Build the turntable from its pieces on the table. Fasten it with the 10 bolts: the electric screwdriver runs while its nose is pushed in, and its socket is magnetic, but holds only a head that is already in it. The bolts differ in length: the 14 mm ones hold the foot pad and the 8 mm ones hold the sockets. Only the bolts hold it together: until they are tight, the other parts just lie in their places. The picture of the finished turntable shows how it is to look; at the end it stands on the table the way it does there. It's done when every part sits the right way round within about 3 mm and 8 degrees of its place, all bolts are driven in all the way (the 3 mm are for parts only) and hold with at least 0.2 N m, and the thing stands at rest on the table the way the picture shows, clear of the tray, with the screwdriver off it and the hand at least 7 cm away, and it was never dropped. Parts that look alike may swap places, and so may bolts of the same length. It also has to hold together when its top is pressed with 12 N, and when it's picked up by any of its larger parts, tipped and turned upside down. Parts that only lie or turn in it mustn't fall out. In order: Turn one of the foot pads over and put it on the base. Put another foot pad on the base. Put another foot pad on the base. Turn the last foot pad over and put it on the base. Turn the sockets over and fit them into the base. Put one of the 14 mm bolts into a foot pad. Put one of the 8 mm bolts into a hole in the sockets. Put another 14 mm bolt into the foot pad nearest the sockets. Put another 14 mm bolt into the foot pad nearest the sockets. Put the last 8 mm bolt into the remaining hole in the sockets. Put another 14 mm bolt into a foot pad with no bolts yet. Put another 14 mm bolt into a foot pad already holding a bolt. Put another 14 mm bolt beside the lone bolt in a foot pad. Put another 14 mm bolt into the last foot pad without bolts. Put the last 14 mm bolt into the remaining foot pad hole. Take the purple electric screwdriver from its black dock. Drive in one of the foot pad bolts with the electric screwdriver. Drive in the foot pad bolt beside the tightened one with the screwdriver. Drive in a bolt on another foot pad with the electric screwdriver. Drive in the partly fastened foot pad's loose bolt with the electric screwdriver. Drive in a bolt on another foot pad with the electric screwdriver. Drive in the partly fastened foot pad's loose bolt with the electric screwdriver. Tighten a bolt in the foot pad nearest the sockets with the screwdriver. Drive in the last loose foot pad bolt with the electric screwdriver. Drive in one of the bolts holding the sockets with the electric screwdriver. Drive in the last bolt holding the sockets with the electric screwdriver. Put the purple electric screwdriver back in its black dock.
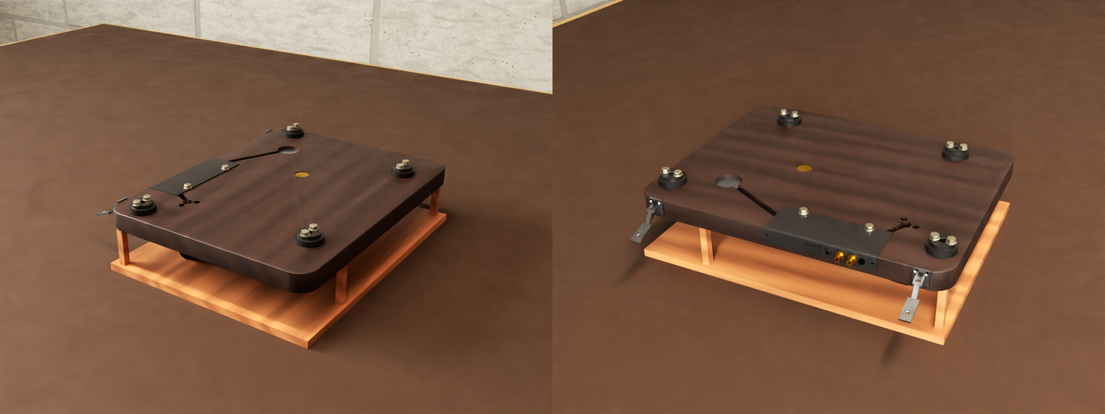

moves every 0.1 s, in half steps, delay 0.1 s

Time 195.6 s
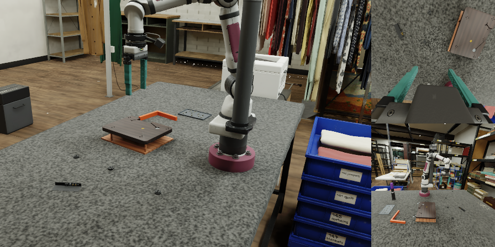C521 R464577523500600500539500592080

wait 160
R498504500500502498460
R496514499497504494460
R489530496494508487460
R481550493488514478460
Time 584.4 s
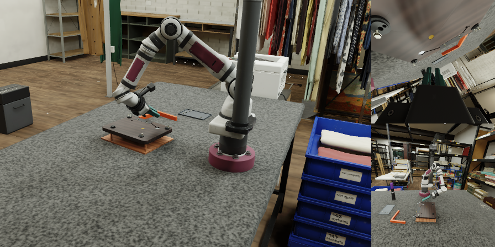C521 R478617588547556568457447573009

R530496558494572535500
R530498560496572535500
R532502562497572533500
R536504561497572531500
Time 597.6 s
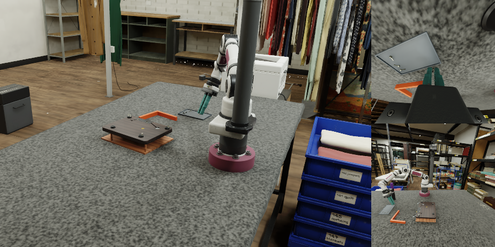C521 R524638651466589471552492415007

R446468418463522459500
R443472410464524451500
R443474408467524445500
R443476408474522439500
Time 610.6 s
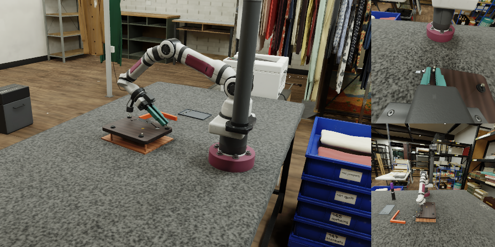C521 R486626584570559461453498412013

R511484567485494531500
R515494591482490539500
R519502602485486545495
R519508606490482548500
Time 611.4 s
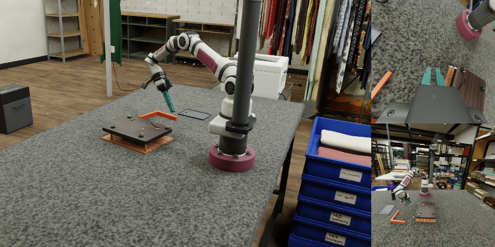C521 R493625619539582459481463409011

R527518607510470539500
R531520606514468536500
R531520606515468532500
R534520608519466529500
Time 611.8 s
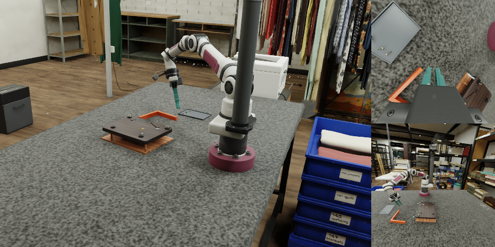C521 R500629644519594471514469406011

R535522606523466527500
R537524605524464524500
R538528599524466521500
R535532590523470515500
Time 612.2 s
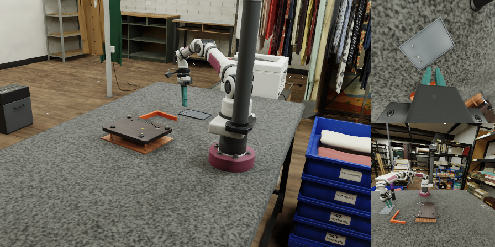C521 R508634665506599488541486410011

R528534571520476511500
R518534548515484506500
R508528527511490502500
R502520512
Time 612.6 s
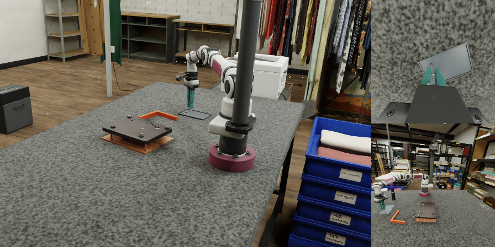C521 R513640678501600499555499416011

R501510504502500502500
hold
hold
hold
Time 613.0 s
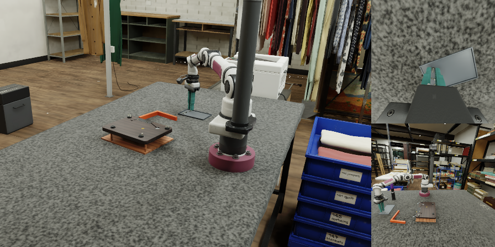C521 R514642679500600501555501417011

hold
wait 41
R500504500
R500508498
R500512498
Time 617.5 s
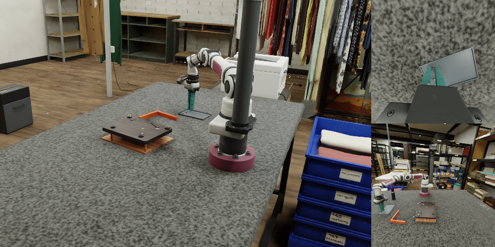C521 R514643678500600501555501417011

R500512500500498500500
R500508500
R500504500
R498502500
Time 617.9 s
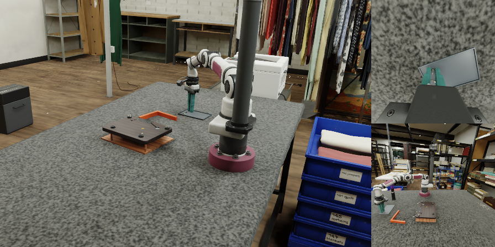C521 R514645678500600501556501417011

R498502500498500500497
R500502500498500500508
R500502500500500500500
R500502500500500500508
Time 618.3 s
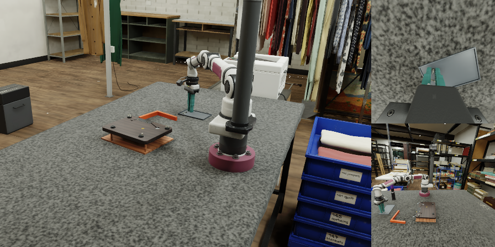C521 R513645678500600500556500417007

R500502500500500500497
R500502500500500500497
R500500500
hold
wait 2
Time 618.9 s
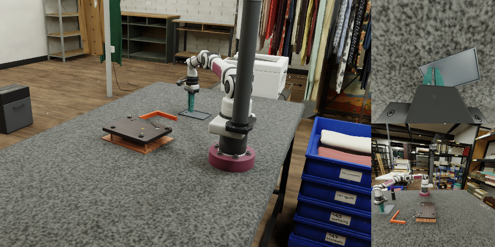C521 R513645678500600500556500417006

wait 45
R500498500
R500494500
R502488498
R501482494
R502476489500498500500
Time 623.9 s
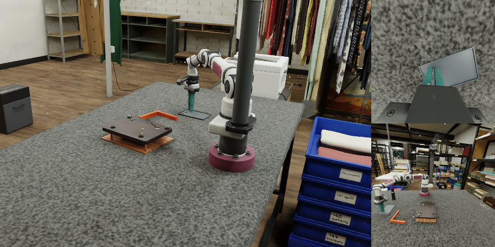C521 R514643678500600500556500417006

R505476483
R508484476498498500500
R509498470498496500500
R509512470
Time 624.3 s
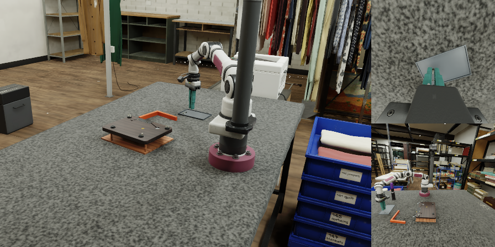C521 R515640673500600500558500418006

R506522477
R504522487
R503518491
R501512496
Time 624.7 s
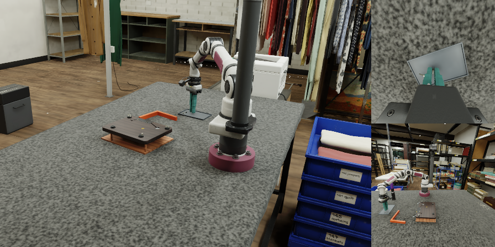C521 R516644670500600500558500419006

R500508498
hold
hold
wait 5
R500500500502500500506
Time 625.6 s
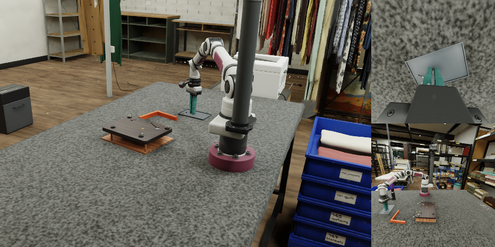C521 R516645670500600499558500419006

hold
hold
hold
hold
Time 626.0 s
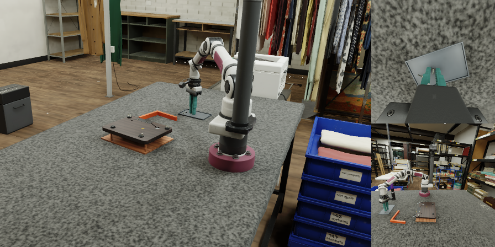C521 R516645670500600500558500419012

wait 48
R500498500
R500496500
R500490500500498500500
R502482500500494500500
R502476500500484500500
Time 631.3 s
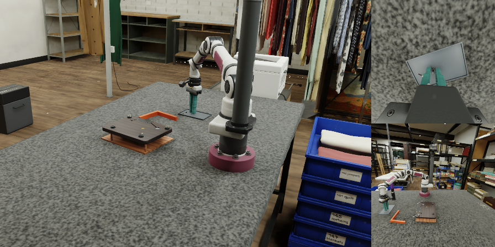C521 R516643670500600500560500420012

R500474502498472500500
R500480500498454500500
R500488500500436502500
R500494500500424502500
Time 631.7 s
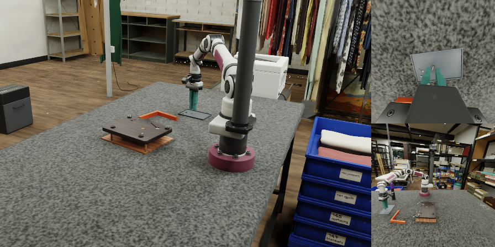C521 R516639670499600500582501442012

R500498502500420502500
R502500502501418504500
R502498502501418504500
R500498502500418502500
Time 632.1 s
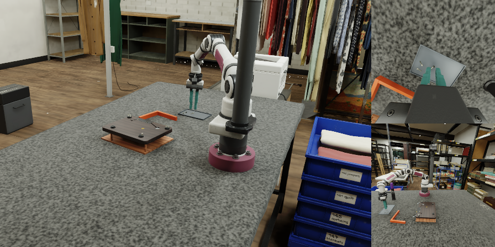C521 R516638670497600499600503498012

R500498502500418502500
R502500500501418504500
R502498500501418504500
R502498500503418504500
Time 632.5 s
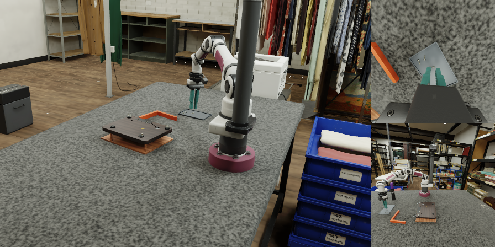C521 R517638670496600498588505547012

R502498502503418504500
R502498502503418504500
R502500502503418506500
R502498502503418506500
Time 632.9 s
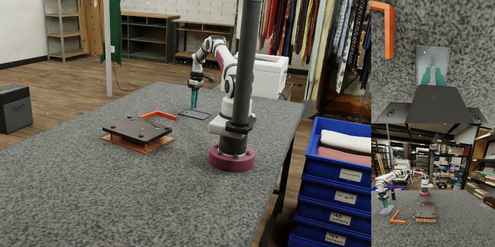C521 R517638671494600496539506592012

R500498502503418506500
R500498502503418506500
R502498502505418505500
R502502500505422505500
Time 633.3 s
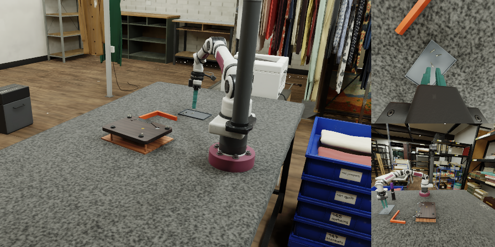C521 R517637671493600494480504598012

R500506500505430505500
R500512500503442504500
R500518502502458502500
R500520502502476502500
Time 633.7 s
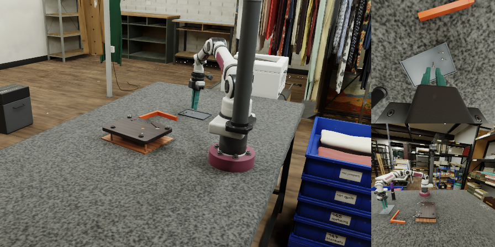C521 R517639671493600493442501581012

R500518502502490502500
R502512500
hold
R500500500
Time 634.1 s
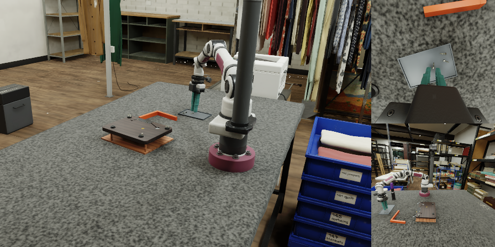C521 R517642671493600494438500578012

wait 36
R500502500
R500504500
R500508500
R500510500
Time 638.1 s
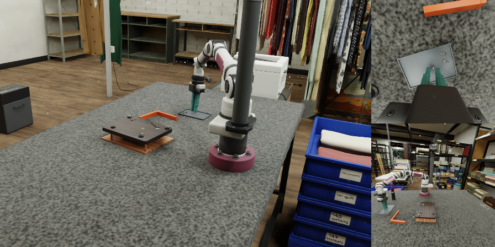C521 R517643671493600494438500579012

R500512502
R500510502
hold
R500502500500500500497
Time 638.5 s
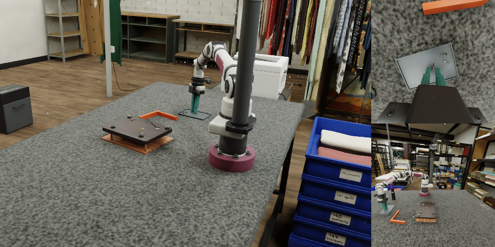C521 R517645671493600494438500579012

hold
hold
R500502500500500500497
hold
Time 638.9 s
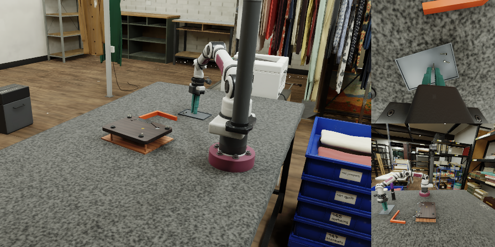C521 R517645671493600494438500579007

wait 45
R500500500
R500498500
R500490498
R495478495498504500500
R488468486496508499500
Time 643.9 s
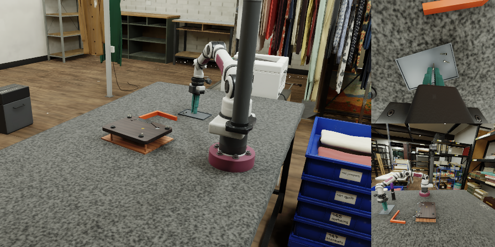C521 R517643671493600494438500579006

R477460469490516500500
R466460453482526501500
R455462434476536500500
R447466421471542497500
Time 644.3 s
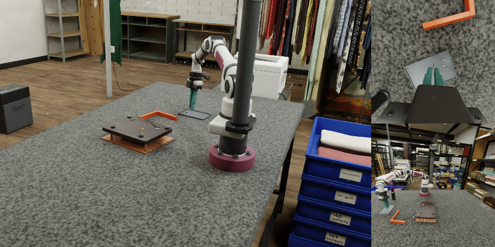C521 R512635664491599487450507587006

R444470414469544495500
R445474410466546493500
R447476407466546489500
R447476407463544486500
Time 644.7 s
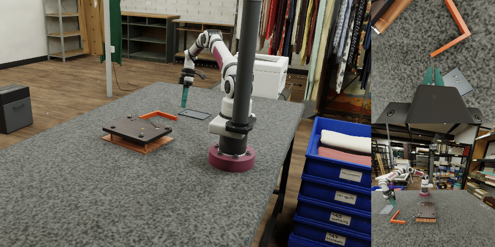C521 R500629646488595470481528594006

R449476409463542484500
R451476409462542480500
R452478406462540476500
R452480402461540474500
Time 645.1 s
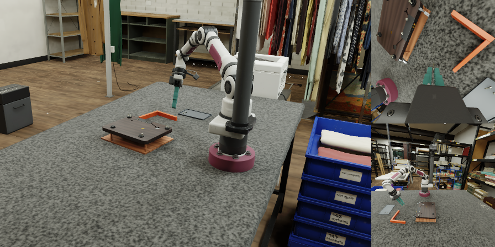C521 R490625628488586451514550585006

R454480402461538470500
R454482402460536466500
R454484402461534462500
R455488400461532458500
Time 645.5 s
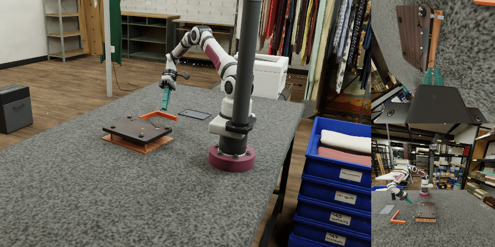C521 R481621610490575435543562566006

R459488399460530452500
R464488401461528450500
R464492401463524445500
R466494402464522441500
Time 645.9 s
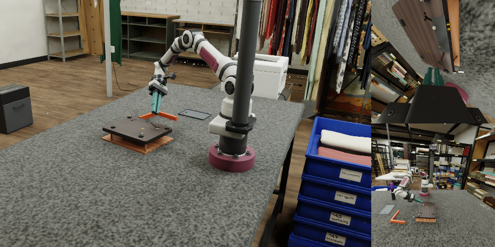C521 R472619587498556417578553533006

R466498402463518437500
R466502404467516436500
R472512415475512443500
R479520431480508453500
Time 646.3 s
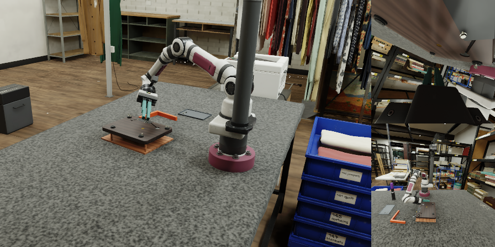C521 R465619567507534406597518514006

R487524456487504468500
R494526477491502483500
R498520490
R500512498500502498500
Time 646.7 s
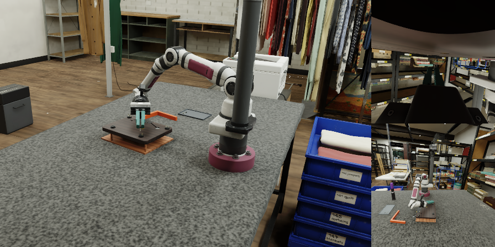C521 R463623559511524404599500512006

R498506500
hold
hold
hold
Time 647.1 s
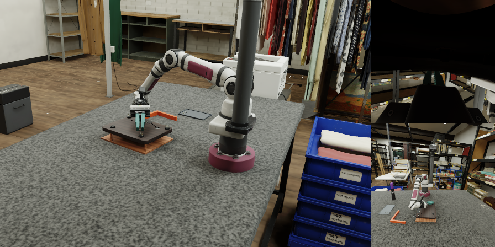C521 R463625559511524404599499511006

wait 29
R500504500498500502500
hold
R500504500
R500504500
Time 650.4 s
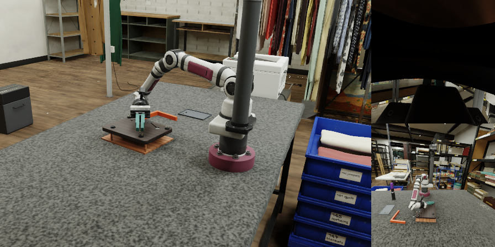C521 R463625559510523403599500511006

R500506500
R500508500
R500508500
R500508500
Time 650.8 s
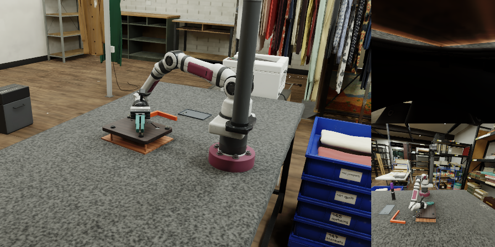C521 R463627559510523403599500511006

R500506500
R500504500500500500506
hold
hold
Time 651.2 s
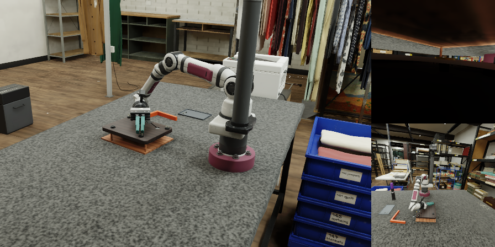C521 R463628559510523403599500511006

hold
hold
hold
hold
